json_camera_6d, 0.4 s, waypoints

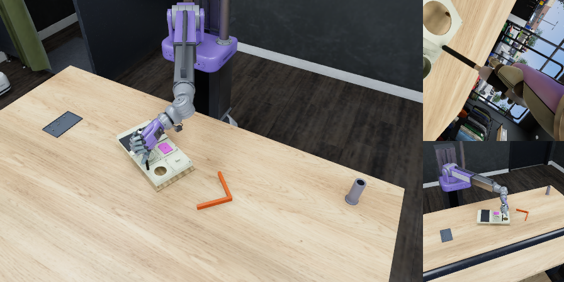R -286 13 1168, -95 17 25, -2 78 -62, 0, tips 65 96 79, 21 45 87, 5 36 82, -11 35 79, -28 40 74. Base. Camera 1021, 1 -71 -71
{"arm": {"position": [-0.286, 0.013, 1.168], "rotation": [0.301, 0.595, 0.745, -0.019, 0.785, -0.619], "gripper": 0.000, "thumb": [0.065, 0.096, 0.079], "index": [0.021, 0.045, 0.087], "middle": [0.005, 0.036, 0.082], "ring": [-0.011, 0.035, 0.079], "little": [-0.028, 0.040, 0.074]}, "base": [0.000, 0.000, 0.000]}

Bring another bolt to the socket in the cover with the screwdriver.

{"arm": {"position": [-0.298, 0.010, 1.179], "rotation": [0.392, 0.630, 0.670, -0.012, 0.732, -0.681], "gripper": 0.000, "thumb": [0.064, 0.095, 0.081], "index": [0.021, 0.044, 0.084], "middle": [0.005, 0.036, 0.078], "ring": [-0.011, 0.034, 0.075], "little": [-0.028, 0.040, 0.073]}, "base": [0.000, 0.000, 0.000]}
